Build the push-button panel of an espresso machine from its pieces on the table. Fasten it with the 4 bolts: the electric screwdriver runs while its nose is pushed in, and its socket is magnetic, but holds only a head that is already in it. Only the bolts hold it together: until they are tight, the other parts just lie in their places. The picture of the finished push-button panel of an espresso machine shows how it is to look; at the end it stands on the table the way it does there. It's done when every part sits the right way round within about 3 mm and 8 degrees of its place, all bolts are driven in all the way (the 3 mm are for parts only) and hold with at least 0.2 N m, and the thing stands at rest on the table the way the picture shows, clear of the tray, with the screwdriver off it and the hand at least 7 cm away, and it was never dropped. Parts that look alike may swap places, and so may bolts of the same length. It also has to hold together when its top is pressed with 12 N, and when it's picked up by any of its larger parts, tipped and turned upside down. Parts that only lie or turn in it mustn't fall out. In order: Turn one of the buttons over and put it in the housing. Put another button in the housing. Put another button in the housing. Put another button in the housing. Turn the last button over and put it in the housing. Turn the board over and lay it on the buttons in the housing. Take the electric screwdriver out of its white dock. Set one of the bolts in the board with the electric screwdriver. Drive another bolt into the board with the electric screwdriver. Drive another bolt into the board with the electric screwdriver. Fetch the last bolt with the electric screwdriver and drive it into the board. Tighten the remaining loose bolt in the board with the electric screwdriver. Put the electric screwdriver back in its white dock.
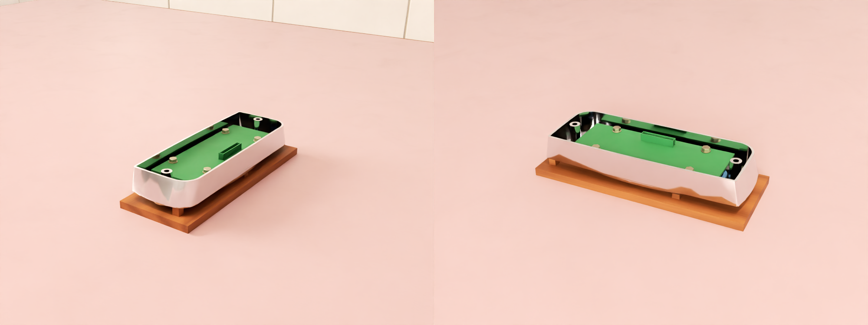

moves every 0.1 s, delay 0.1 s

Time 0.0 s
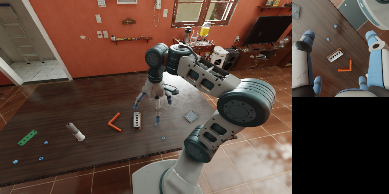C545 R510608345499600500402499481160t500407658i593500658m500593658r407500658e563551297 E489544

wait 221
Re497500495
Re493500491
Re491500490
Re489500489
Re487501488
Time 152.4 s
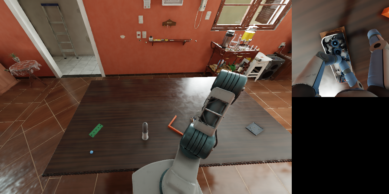C545 R605695368500600501457499590000t500491655i598500656m500508656r391500650e583568338 E489544

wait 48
Ri501500500r499500500
Rt500501500i509500495m500498499r495500496
R501501499t500497502i515500491m500503501r490500493
R501500499t500495502i519500488m500506502
R500499500t500494502i518500487m500506502
R500496500t500494502i513500490m500506502r495500495
R498490499t500491501m500510501r495500495
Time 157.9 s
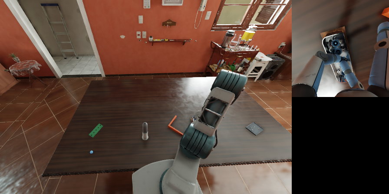C545 R605694368500600501457499590008t500487657i620500641m500513657r381500643e582568337 E489544

R495482499t500492501m500506500r495500495
R488476501500499500500t500497500m500503500
R472476506500497500500t500501500i501500499
R457480511500495500500m500499500
R448488513499494500500
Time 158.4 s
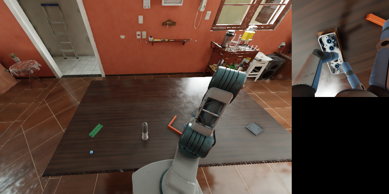C545 R597684369500600501454499589019t500481658i624500638m500519658r376500638e575562333 E489544

R446494513499495500500
R447498512500495500500
R448499512500494500500
R448501512500494500500
R448501513500494501500
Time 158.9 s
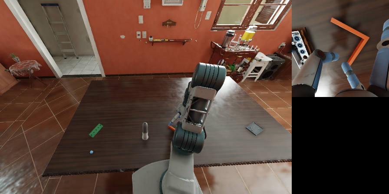C545 R569682376501600501445500584017t500482658i624500638m500518657r376500638e557559335 E489544

R448499512500494501500
R448498512500494500500
R447499512500494500500
R446501512500494500500
R447502512500494501500
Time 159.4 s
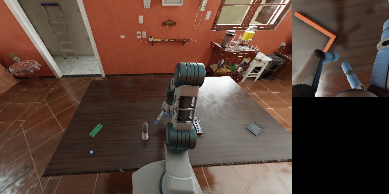C545 R541682382500600501437500577017t500482658i624500638m500518657r376500638e541559338 E489544

R447502512500494501500
R448502511500494500500
R449502508500494500500
R448502503500494500500
R447501498501494501500
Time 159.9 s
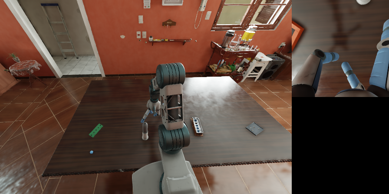C545 R510683387500600500428500570017t500482658i624500638m500518657r376500638e521562343 E489544

R447499493501493501500
R450496487500493500500
R453495481500494500500
R454497476500494500500
R456500472500494500500
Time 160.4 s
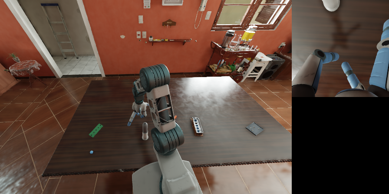C545 R486682381500600501421499562017t500482658i624500638m500518657r376500638e509562339 E489544

R457502469500494500500
R458502466500494501500
R459502465500494501500
R460502466500494500500
R460501467500494500500
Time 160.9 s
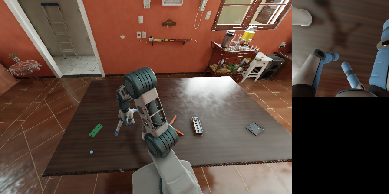C545 R464682364499600501415499553017t500482658i624500638m500518657r376500638e495561330 E489544

R459500466499494500500
R458500466499494500500
R457501467500494500500
R457500467500495501500
R459498466500495501500
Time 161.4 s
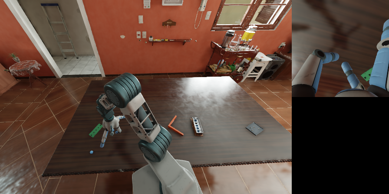C545 R439683344500600501410499543017t500482658i624500638m500518657r376500638e479563319 E489544

R461498466500494500500
R461500467500494500500
R461503468500494501500
R462507469500495501500
R466509472500495500500
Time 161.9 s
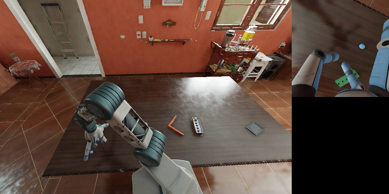C545 R421683328499600500406499534017t500482658i624500638m500518657r376500638e468565311 E489544

R473510479500496500500
R482508486500497501500
R491505493
hold
hold
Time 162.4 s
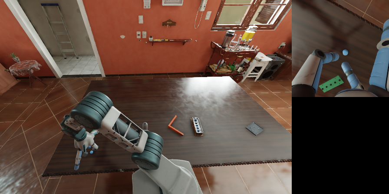C545 R410687320499600501404499529017t500482658i624500638m500518657r376500638e459570305 E489544

R501499500
hold
hold
hold
hold
R500500500
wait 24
R497505499
R492513496
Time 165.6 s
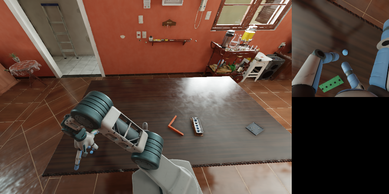C545 R410687320499600500404499529017t500482658i624500638m500518657r376500638e459570305 E489544

R490519495
R492520496
R496516498
R498509500
R499504500500500500500
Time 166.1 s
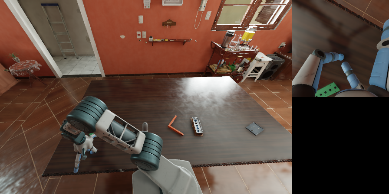C545 R406696318499600500404499529017t500482658i624500638m500518657r376500638e452577305 E489544

hold
R500501500
Rt500501500m500499500
Rt500505500m500495500
Rt500505500
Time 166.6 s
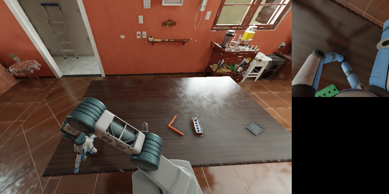C545 R406697318499600500404499529016t500482658i624500638m500518658r376500638e452577305 E489544

Rt500505500m500495500
Rt500506500m500495500
Rt500505500m500495500
Rt500506500m500495500
Rt500503499
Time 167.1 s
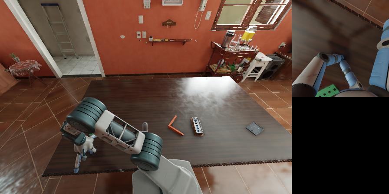C545 R406697318499600500404499529001t500490658i624500638m500511658r376500638e452577305 E489544

Rt500505498i499500501m500494497r501500501
Rt500508496i494500505m500489494r503500503
R500501500t500510495i493500506m500486492r506500505
Ri493500506r507500505
Rt500509495i493500505r507500505
Ri493500505r507500505
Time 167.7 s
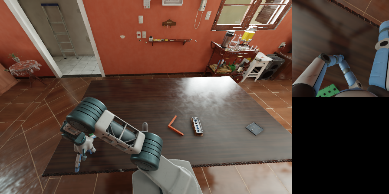C545 R406697318499600500404499529000t500493658i618500643m500508658r381500642e452577305 E489544

Ri493500505r506500504
Ri493500505r506500504
Ri493500505r506500504
Ri493500504r505500503
Ri493500504r505500503
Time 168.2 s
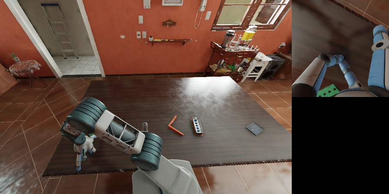C545 R406697318499600500404499529000t500493658i608500651m500508658r390500648e452577305 E489544

Rr505500503
Ri495500502
Rr504500502
Ri497500501r504500502
Ri498500501r503500502
hold
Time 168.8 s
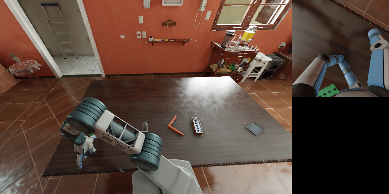C545 R406697318499600500404499529000t500493658i599500655m500508658r398500653e452577305 E489544

Rr502500502
R500499500r504500502
R501490501
R504479502
R514472512500498500500
R524471523500497500500
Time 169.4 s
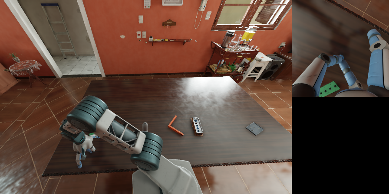C545 R407692318499600500404499529000t500493658i598500656m500508658r403500656e454574305 E489544

R531477534500496500500
R535485538499496499500
R537494537499495499500
R538499536500495500500
R539500535500495500500
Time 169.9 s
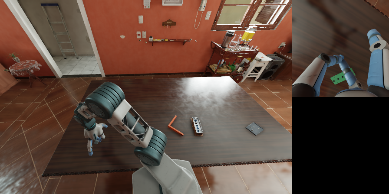C545 R423682335499600500402499522000t500493658i598500656m500508658r403500656e469566314 E489544

R538499537500496499500
R538499536500496499500
R539500534501495500500
R539500533501495500500
R537500534500496499500
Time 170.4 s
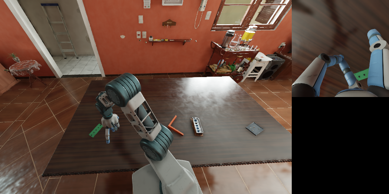C545 R443682354499600500401499513000t500493658i598500656m500508658r403500656e482564324 E489544

R537500536500496499500
R539499538500495500500
R540498539500495500500
R539498539500495500500
R538500537500495500500
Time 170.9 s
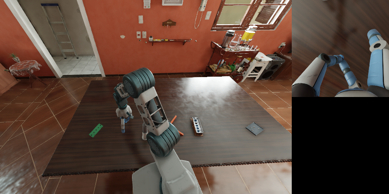C545 R463682373500600500400500504000t500493658i598500656m500508658r403500656e495564335 E489544

R539502536500496500500
R540502534501496500500
R541501532501495500500
R543501528501495500500
R545501524500495500500
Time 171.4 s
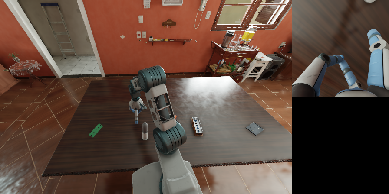C545 R484682392500600501400500495000t500493658i598500656m500508658r403500656e508567345 E489544

R548500519500495500500
R551499513501495500500
R553498506501495500500
R554498499500495499500
R553499494500495499500
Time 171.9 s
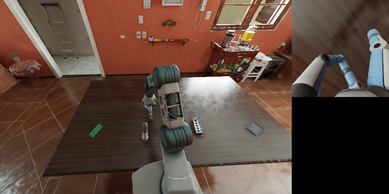C545 R510682401499600501401500485000t500493658i598500656m500508658r403500656e524567350 E489544

R551500490500495500500
R551500488500495500500
R552500486500495500500
R551502487499495500500
R549503489499496499500
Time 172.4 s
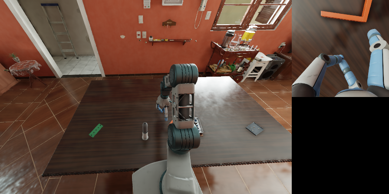C545 R538682396500600501403500476000t500493658i598500656m500508658r403500656e540564346 E489544

R545506491500496499500
R541508491500496500500
R534509492500497500500
R527507495500498500500
R515504498
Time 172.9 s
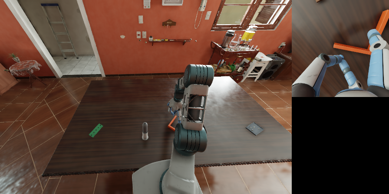C545 R561685391500600501405500468000t500493658i598500656m500508658r403500656e554565345 E489544

hold
R500500500
hold
hold
hold
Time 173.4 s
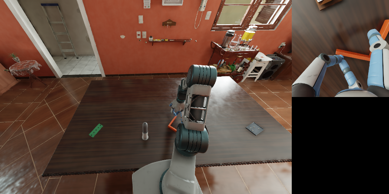C545 R565687390500600501405500468000t500493658i598500656m500508658r403500656e557565345 E489544

hold
R500500500500499500500
hold
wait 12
R500504500t500517490i504500498m500475484r496500498
R501511500t500526482m500463470r495500498
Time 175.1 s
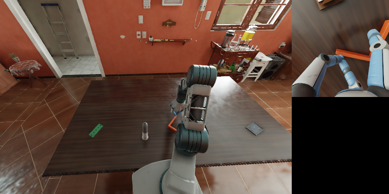C545 R565687390500600501406500467000t500493658i598500656m500508658r403500655e557566346 E489544

R501514500t500529478i502500499m500459464r497500499
R502513500i499500500m500458463r501500501
R501508500i498500501
Ri498500501r503500501
Rt500523483i502500499m500465470r498500499
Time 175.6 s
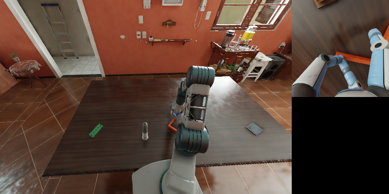C545 R565692390500600501406500467000t500494657i599500655m500507657r401500655e558568349 E489544

Rt500507493i512500493m500484487r487500493
Rt500489499i518500489m500508498r480500488
Rt500484501i520500487m500516501r482500488
Ri516500488r488500491
Rr492500493
